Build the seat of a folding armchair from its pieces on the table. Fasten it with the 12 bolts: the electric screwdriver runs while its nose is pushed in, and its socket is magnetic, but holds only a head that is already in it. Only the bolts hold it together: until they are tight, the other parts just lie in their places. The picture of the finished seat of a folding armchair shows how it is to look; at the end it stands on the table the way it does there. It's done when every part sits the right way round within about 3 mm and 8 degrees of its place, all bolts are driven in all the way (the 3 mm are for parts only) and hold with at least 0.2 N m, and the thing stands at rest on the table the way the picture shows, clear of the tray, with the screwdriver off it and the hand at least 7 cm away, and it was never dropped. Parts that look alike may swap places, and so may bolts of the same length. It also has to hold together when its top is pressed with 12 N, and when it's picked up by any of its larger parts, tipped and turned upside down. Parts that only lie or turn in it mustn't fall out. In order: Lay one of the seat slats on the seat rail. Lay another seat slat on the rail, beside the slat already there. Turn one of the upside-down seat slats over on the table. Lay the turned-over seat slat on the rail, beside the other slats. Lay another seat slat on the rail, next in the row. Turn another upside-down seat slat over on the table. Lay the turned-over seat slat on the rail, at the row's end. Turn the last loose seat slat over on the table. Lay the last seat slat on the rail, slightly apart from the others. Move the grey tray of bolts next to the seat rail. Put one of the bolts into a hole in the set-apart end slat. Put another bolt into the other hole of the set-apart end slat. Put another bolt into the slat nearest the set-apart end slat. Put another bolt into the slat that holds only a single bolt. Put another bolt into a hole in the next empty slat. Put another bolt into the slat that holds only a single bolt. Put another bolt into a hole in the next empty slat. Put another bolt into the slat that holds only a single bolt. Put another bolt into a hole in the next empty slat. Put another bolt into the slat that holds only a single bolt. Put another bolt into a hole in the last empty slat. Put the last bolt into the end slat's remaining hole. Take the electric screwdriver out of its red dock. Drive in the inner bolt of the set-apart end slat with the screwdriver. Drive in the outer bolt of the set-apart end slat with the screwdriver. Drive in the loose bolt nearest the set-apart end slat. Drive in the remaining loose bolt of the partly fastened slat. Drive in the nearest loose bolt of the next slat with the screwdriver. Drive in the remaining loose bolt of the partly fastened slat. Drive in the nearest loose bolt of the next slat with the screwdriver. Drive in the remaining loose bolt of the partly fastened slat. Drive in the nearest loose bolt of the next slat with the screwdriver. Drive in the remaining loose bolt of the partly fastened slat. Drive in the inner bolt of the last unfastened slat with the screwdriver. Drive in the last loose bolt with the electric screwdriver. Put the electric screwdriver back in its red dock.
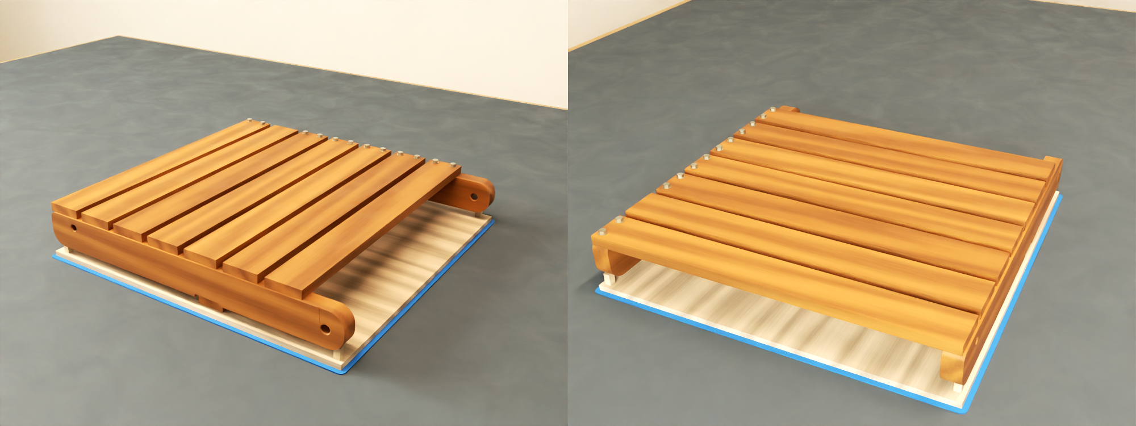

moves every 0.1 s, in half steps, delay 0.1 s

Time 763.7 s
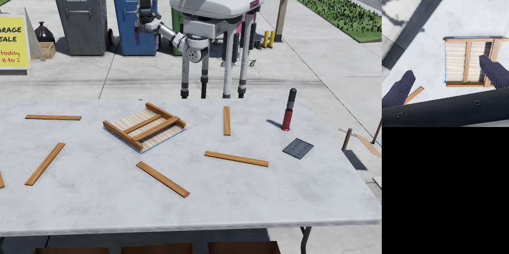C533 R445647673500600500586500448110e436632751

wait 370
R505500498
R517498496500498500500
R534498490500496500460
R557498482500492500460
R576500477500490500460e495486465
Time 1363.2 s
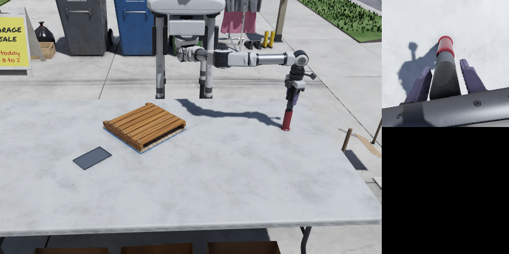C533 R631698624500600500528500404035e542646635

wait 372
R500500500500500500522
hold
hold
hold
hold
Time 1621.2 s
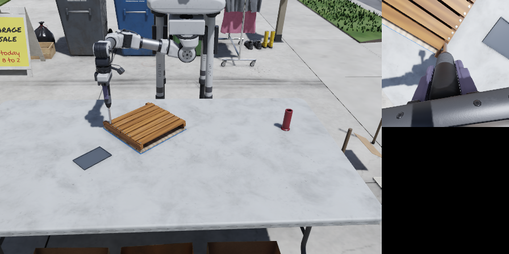C533 R403686606500600500503500400034e410644694

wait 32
R500508500
R500502500
R500494500
R504486495
R508480490
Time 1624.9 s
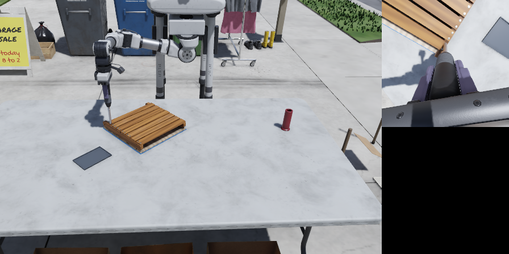C533 R403685606499600501502501400034e410644694

R519476480
R526484472
R532492468
R534494469
R532496474
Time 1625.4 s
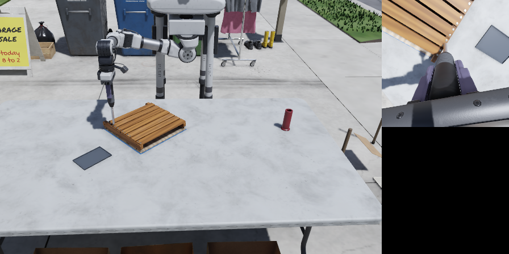C533 R409682599500600501502501400034e412642688

R528498479
R523500479
R520500478
R520500478
R522500479
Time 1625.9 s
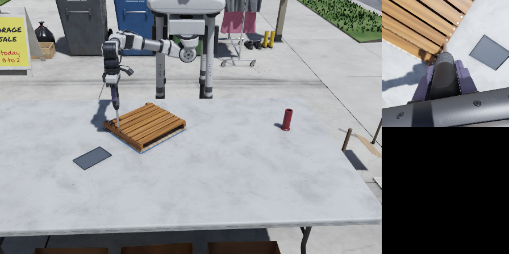C533 R416682592500600501502501400034e414642681

R522498479
R522498479
R523498479
R523498479
R519498484
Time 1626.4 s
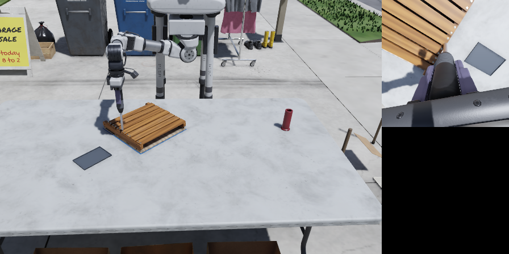C533 R422682587500600501502501400034e417641675

R513498490
R506498496
hold
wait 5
R501500498
R501504498
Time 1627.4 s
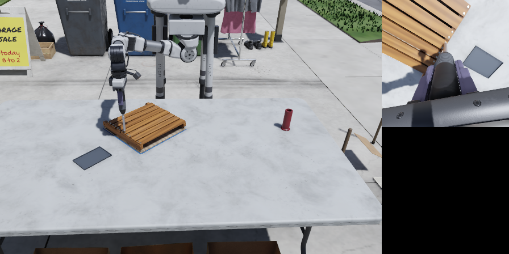C533 R424682585500600500502500400034e417641673

R501508498
R500510500
R502510501
R502508501
R500508500
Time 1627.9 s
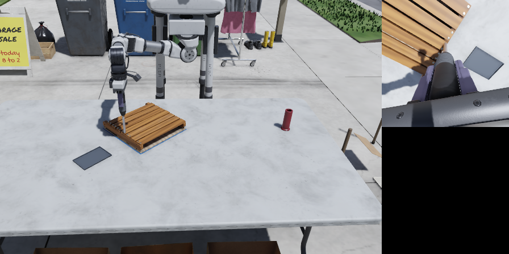C533 R424685585500600500502500400034e417643673

R500510500
hold
R500508500
hold
R500506500
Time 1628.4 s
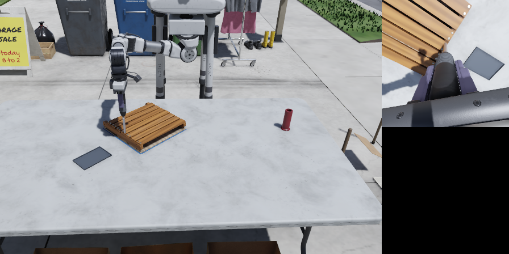C533 R424686585500600500502500400034e417643673

R500508500
hold
R500508500
R500508500
hold
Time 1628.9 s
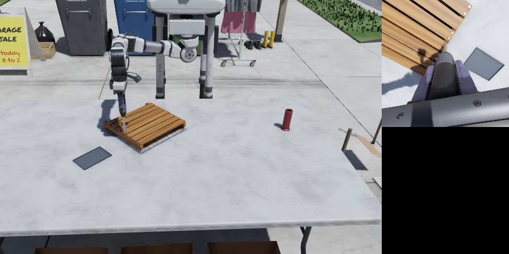C533 R424686585500600500503500400034e417643673

R500510500
hold
hold
hold
hold
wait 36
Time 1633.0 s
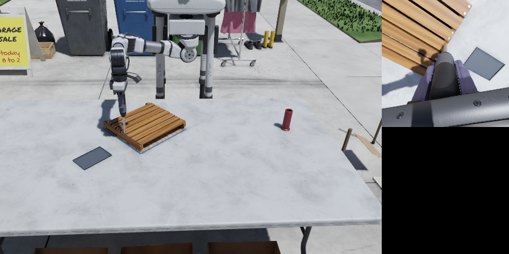C533 R424686585500600500502500400034e417643673

hold
hold
hold
hold
hold
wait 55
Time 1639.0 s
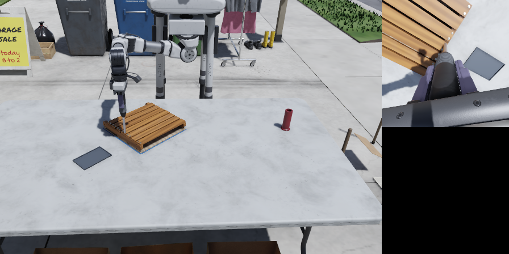C533 R424686585500600500502500400034e417643673

hold
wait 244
R500506500
R501502498
R503492499
R508476501500502500500
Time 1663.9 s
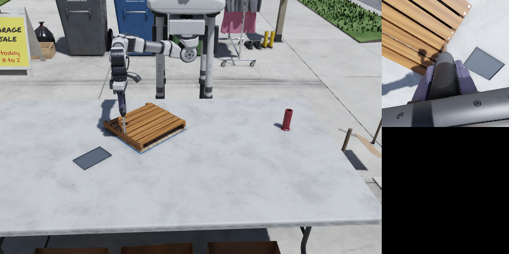C533 R424686585499600501502501400034e417643673

R520460504498506499500
R542444508499514497500
R561446514500522500500
R581452520500528500500
R592460522500532500500
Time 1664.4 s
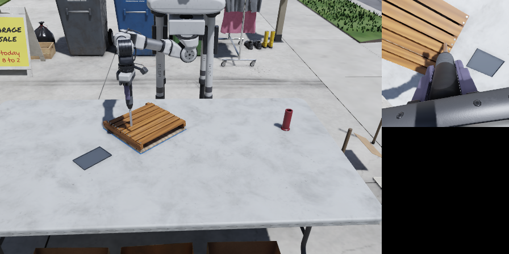C533 R437674588500600500487500401034e419635674

R598470520500534500500
R601480517500534500500
R602484515501534498500
R603486518501536498500
R605486519500536500500e523486475
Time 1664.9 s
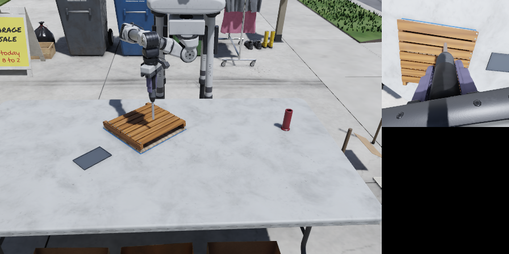C533 R461669592500600500459500409034e423629672

R607486519500536500500
R607488519500534500500e528494464
R605488519500534500500e526502457
R605492519501536498500
R607492519501536498500e538498453
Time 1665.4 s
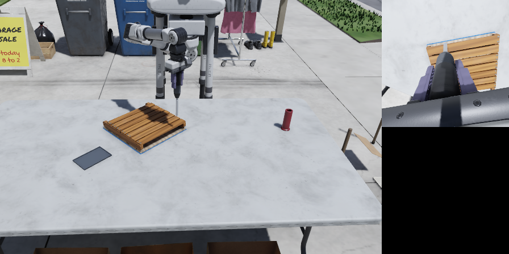C533 R493666598500600500429500429034e432625662

R607492519500536500500e542502450
R607492519498536499500e547508443
R609492523498536499500
R609492523500536500500e563492452
R605492519500536500500e567502447
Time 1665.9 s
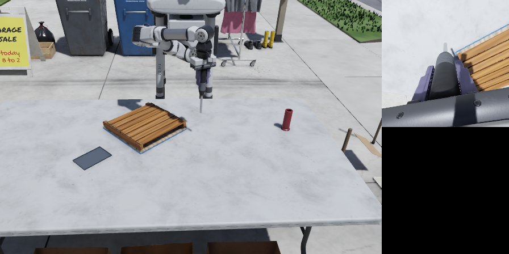C533 R519664603500600500412499453034e442625650

R602494515501536498500
R600494519501536498500e572500456
R601492522500534500500e577502458
R606492521500534500500e584500463
R606494521500536500500e588504464
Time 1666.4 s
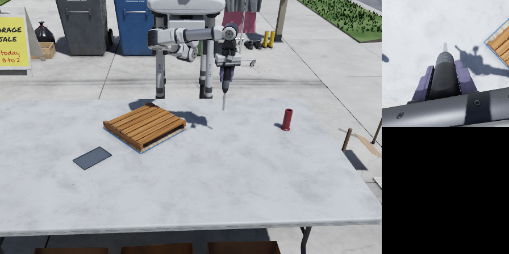C533 R550663608500600500401500488034e466625636

R605498523498536499500
R603500522498536499500e589498478
R603500522498536499500e593512477
R603500518500536500500
R604498516501536498500
